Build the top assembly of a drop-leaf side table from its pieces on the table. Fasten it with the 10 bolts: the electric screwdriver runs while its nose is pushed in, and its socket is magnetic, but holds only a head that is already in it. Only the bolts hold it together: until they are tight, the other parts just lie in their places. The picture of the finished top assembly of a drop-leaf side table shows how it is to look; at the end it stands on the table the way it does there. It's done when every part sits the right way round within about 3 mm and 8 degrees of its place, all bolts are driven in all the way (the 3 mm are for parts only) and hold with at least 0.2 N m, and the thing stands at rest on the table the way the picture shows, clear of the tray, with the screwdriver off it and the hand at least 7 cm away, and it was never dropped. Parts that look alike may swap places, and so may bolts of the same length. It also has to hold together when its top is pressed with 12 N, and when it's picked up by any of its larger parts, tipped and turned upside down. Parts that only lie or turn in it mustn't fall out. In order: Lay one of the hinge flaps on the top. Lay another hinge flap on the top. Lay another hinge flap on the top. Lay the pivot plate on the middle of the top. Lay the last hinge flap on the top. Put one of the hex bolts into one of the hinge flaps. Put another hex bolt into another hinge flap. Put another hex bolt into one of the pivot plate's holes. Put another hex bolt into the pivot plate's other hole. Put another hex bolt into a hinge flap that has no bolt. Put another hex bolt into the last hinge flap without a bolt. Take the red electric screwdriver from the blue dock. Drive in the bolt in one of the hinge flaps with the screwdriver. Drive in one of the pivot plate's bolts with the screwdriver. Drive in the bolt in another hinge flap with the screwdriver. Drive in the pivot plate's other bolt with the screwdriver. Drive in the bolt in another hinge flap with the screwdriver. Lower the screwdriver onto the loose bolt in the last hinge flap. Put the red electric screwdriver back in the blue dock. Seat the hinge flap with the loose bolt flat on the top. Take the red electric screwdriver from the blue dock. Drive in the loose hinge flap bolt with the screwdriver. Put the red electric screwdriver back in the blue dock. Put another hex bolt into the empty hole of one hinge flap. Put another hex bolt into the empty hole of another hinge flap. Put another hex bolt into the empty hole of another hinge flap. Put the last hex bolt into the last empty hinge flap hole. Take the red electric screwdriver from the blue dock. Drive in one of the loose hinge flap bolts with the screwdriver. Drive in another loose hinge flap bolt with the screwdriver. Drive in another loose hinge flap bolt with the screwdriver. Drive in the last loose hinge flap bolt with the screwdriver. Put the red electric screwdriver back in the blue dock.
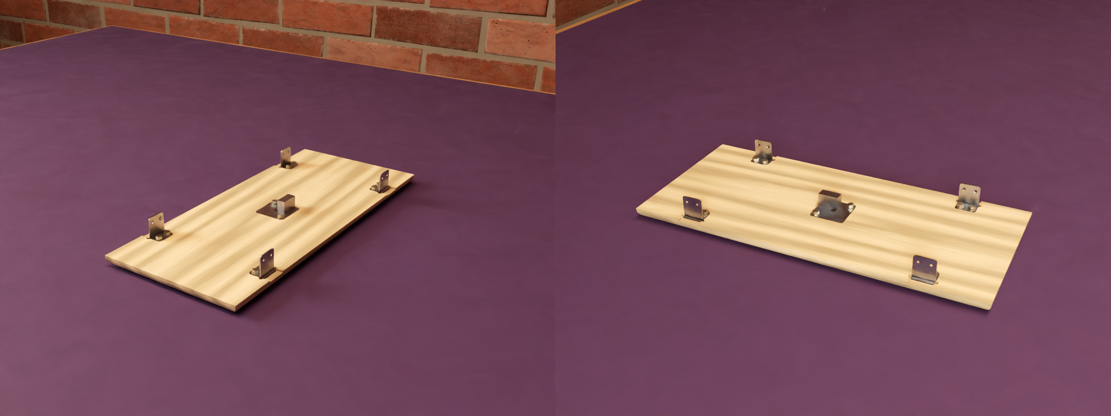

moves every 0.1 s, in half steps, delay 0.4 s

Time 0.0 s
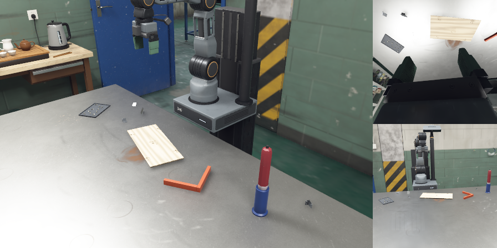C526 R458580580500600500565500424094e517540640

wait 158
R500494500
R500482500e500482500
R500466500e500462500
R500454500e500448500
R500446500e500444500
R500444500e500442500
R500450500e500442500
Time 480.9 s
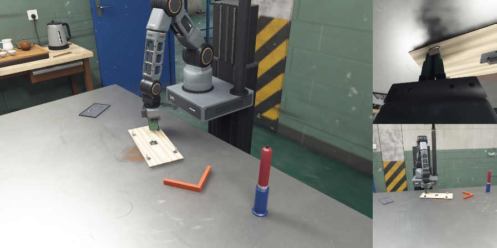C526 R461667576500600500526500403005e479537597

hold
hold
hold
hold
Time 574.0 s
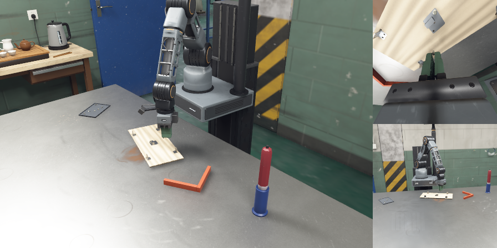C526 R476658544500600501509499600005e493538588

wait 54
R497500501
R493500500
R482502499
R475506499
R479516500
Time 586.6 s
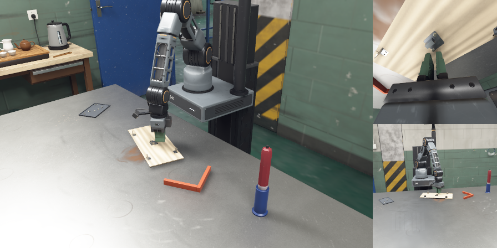C526 R471662545500600500510500600010e489540586

hold
hold
hold
hold
hold
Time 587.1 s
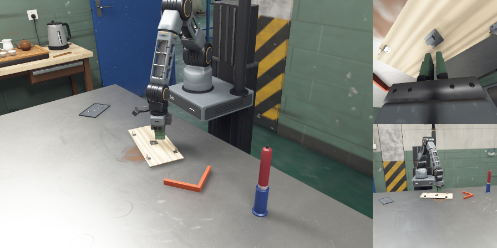C526 R471661545500600501510499600010e490540587

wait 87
R500494500
R499486502
R489480510500504500500
R474476524502510501500
R457480542501518503500
R445492558500526504500
R437504567500530504500
R434508573502530504500
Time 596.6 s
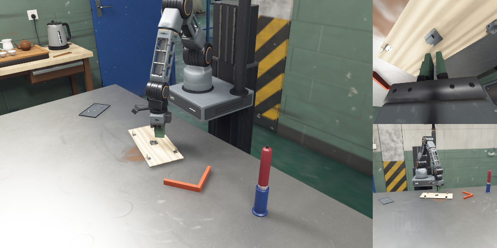C526 R469658546500600501512499599010e490537590

R434508573502530504500
R435506571502530504500
R433504567502530504500
R432504564502530504500
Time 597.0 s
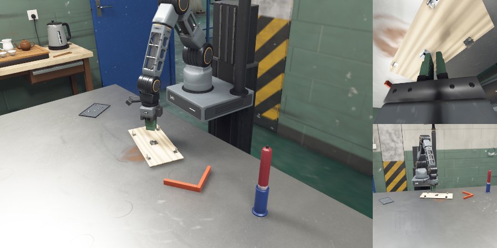C526 R457657559498600501531500595010e484535597

R432504569504530505500
R431502573504530505500
R431502578504530505500
R432502581502530504500
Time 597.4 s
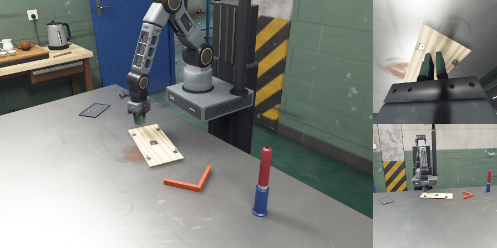C526 R443658574496600503551499586010e477535603

R434504577502530504500
R432506572505530503500
R433508570505530503500
R436508569505530503500
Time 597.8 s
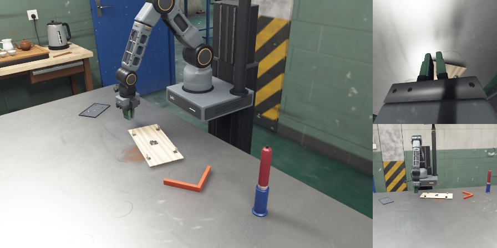C526 R430658588495600506567499574010e471536609

R438506570505530503500
R433506570505530503500
R431506573503530502500
R435504575503530502500
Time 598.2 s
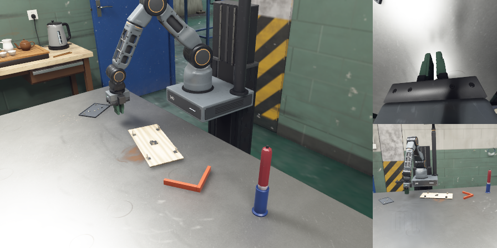C526 R414660606495599510584499555010e462541617

R440504571505528503500
R443504562505526503500
R452504546503520502500
R467502529502514501500
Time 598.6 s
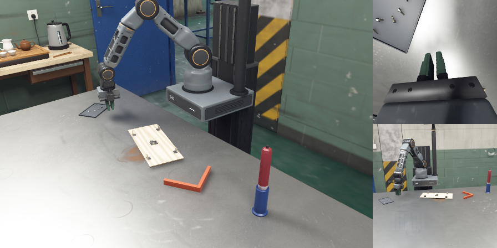C526 R400661621496599513594499535010e454546624

R482502515
hold
R499500502
hold
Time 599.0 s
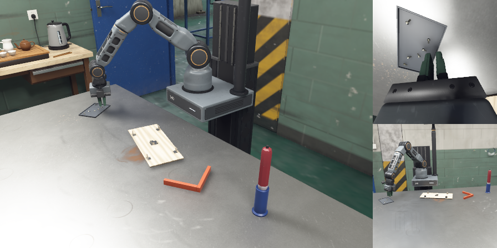C526 R389662633498599516598499518010e449552629

hold
hold
hold
hold
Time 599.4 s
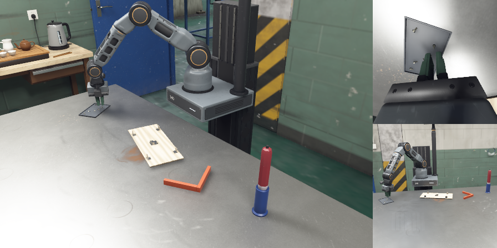C526 R388662635498599517599500516010e448552630

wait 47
R501502503500504500500
R499502509500510500500
R499504518501522498500
R499506530500534500500
R501514533500540500500
R503522534500540500500
R500524523500530500500
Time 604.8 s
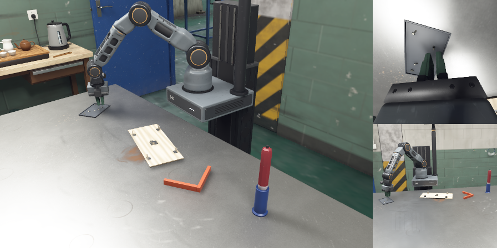C526 R388662636499599517599500511010e448552630

R500520512
R501516503500504500500
R500510500
hold
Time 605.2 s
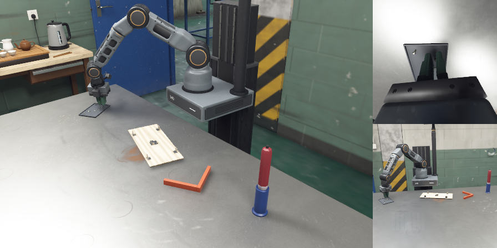C526 R388666643504599517598499481010e445556634

hold
hold
hold
hold
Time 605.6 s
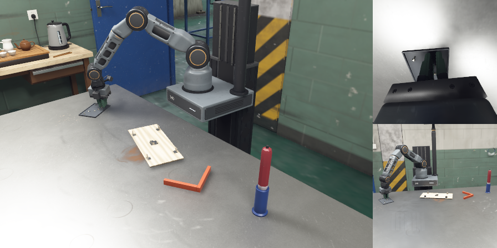C526 R388669644504599517598499479010e444558634

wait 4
R498500499500500500497
hold
hold
R502500501500500500509
R502500501500500500497
R500500500
hold
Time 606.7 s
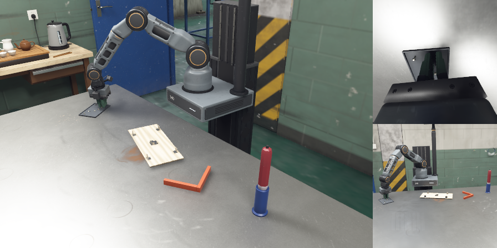C526 R388669644504599517598499479010e444558634

hold
hold
hold
hold
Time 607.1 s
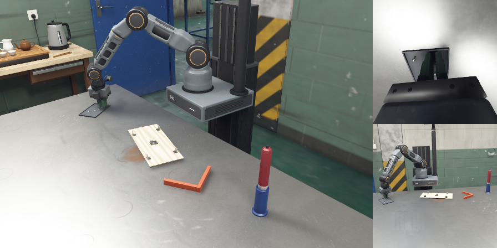C526 R388669644504599517598499479008e444558634

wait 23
R500496500
R500486500
R505472499
R514456492503496499500
R526456476508490498500
R543472451513482498500
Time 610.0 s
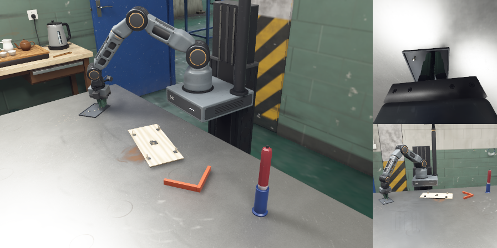C526 R388668644504599517598499479006e445557634

R557488434517476498500
R566492427520474498500
R569494429520474498500
R569496429519474499500
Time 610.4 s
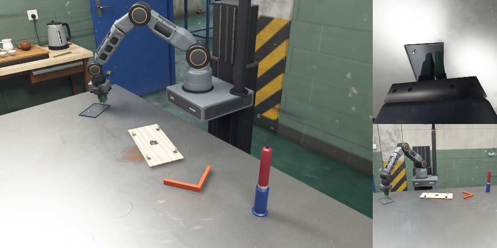C526 R392660640504598521599500484006e450550630

R568496428518476501500
R569494427518476501500
R569494427520474502500
R568494431520474502500
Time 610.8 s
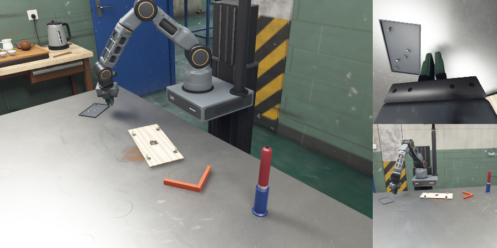C526 R406658625499594535600500504006e458544618

R567496430519474504500
R565500429518474506500
R566502427518474506500
R567500426518476506500
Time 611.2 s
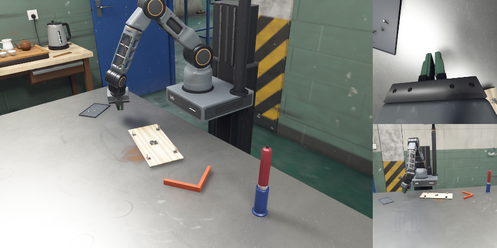C526 R421657609489588547597500523006e466541606

R566496423517476507500
R563494424516476509500
R562492425516474509500
R561492427516474509500
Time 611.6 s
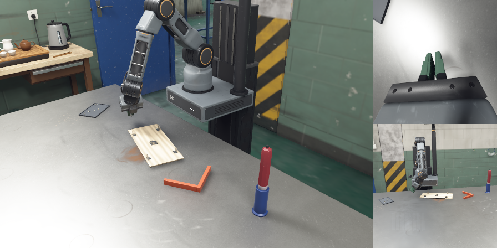C526 R435657593475580555591500541006e476542593

R560494429516476509500
R558494429515476511500
R560494429513474513500
R559496428512474512500
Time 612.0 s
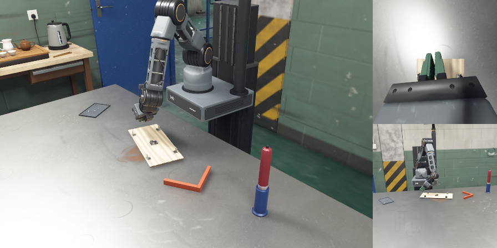C526 R447655579461572558583500556006e485544584

R560496426511474513500
R561492424512474514500
R562492425511474516500
R562494425510476515500
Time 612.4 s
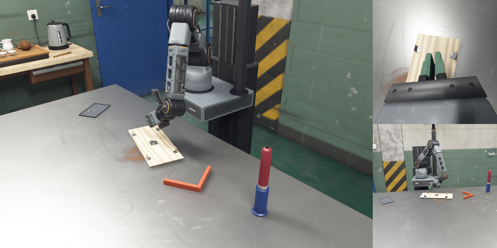C526 R460654563444561556571500571006e498549574

R566494423509474517500
R567490421509474517500
R566488423509474517500
R564490426508474518500
